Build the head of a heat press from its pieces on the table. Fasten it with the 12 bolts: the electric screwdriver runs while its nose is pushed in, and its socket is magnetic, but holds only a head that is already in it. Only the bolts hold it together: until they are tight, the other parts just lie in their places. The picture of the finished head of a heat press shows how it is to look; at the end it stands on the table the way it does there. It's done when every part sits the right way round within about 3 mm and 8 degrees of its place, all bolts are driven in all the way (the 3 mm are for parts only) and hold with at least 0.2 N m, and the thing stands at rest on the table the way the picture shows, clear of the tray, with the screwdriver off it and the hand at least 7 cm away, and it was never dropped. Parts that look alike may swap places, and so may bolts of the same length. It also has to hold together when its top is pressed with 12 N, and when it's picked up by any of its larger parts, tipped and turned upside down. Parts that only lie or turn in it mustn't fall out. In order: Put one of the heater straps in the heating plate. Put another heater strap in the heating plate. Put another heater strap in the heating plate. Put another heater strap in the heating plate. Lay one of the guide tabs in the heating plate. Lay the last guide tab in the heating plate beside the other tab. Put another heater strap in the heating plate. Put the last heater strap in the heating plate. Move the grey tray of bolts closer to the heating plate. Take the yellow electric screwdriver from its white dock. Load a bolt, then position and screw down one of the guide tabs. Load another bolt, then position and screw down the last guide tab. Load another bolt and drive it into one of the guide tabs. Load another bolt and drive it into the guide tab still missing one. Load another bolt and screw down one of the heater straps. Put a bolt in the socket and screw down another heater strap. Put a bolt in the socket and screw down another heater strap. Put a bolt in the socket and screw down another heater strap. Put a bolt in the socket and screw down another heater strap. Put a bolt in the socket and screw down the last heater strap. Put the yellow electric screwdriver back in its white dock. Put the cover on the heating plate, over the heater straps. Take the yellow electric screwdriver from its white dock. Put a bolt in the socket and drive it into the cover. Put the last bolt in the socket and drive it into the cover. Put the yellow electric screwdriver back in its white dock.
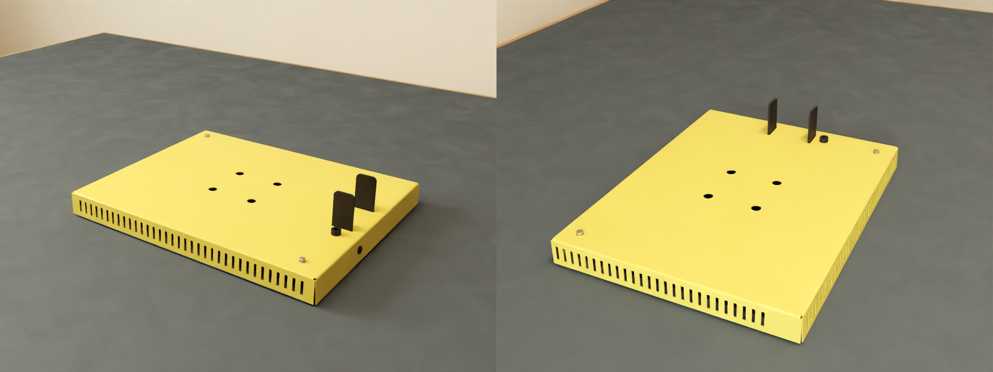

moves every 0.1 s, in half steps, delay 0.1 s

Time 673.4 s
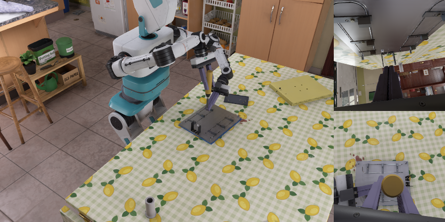C537 R553728596523591466417501444031e494659557 L552765599450541424583497444001e568720721

R496502500500558500500
R496502500500558500500
R494502499501558498500
R494502499501548498500
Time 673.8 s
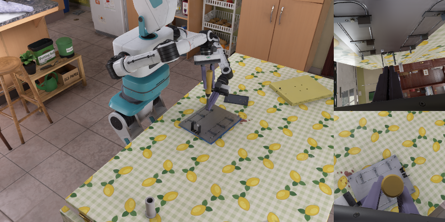C537 R552728595506591459401500486031e499660567 L551765599450542424583497444002e568720721

R497502501501526498500
hold
R500500500 L500496500
hold
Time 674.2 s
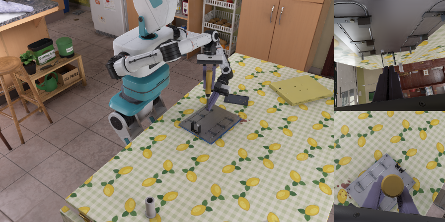C537 R551728595497591459400501509031e501661570 L552765599450542424583497444002e568720721

hold
L500496500497500501500
hold
hold
